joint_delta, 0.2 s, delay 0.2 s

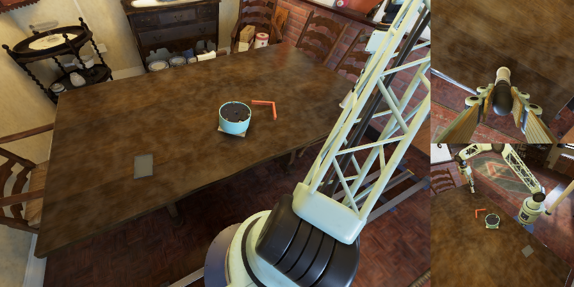R joints 59 49 69 -11 65 104, 472 -838 154, -16 -5 -99, 37 -93 -1, 36. Torso joints 7. Base. Camera 48 180 669, 56 -25 -79, -41 -91 0

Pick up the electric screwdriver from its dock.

R500488494500514498490 B500500500
